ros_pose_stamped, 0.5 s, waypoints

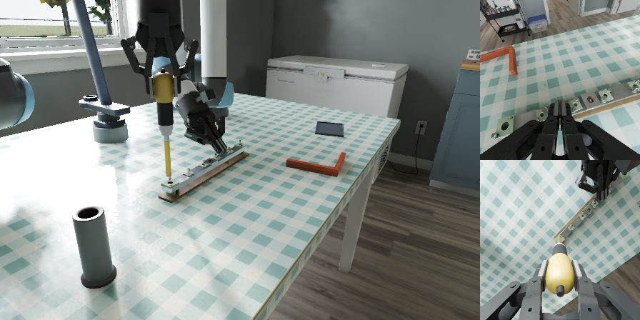R 396 -152 234, 1 0 -100, 71 71 1, 36. L 385 37 55, 77 -11 -63, -23 -97 -11, 2. Camera 843 -585 342, -49 78 -39, 84 54 3
right_pose: {position: {x: 0.3960, y: -0.1519, z: 0.2345}, orientation: {x: 0.383, y: 0.924, z: 0.002, w: 0.005}}
right_gripper: {position: 0.0360}
left_pose: {position: {x: 0.3848, y: 0.0368, z: 0.0549}, orientation: {x: -0.894, y: 0.129, z: -0.430, w: 0.001}}
left_gripper: {position: 0.0016}

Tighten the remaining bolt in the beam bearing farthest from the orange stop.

right_pose: {position: {x: 0.3960, y: -0.1508, z: 0.2335}, orientation: {x: 0.383, y: 0.924, z: 0.002, w: 0.005}}
right_gripper: {position: 0.0245}
left_pose: {position: {x: 0.3868, y: 0.0369, z: 0.0500}, orientation: {x: -0.894, y: 0.130, z: -0.428, w: 0.004}}
left_gripper: {position: 0.0060}
